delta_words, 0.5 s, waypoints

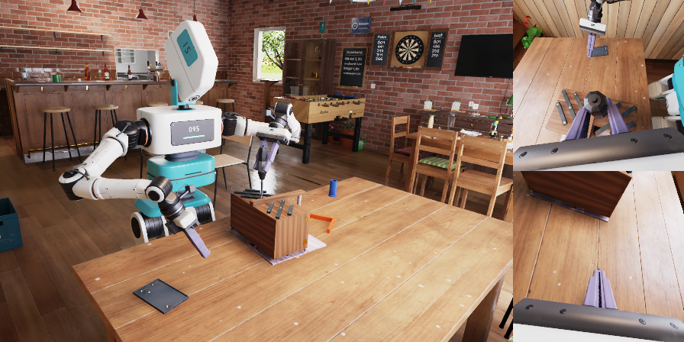R -144 585 996, 48 86 14, 58 -20 -79, 2. L 32 390 1305, -32 82 -47, -83 0 56, 34. Base. Camera 1457, 1 30 96, 100 -4 0

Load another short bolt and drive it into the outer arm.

R right 46 up 41 away 59 tipaway 10 cw 6 tipright 17 close 2 L down 4 cw 1 close 10 B500500500
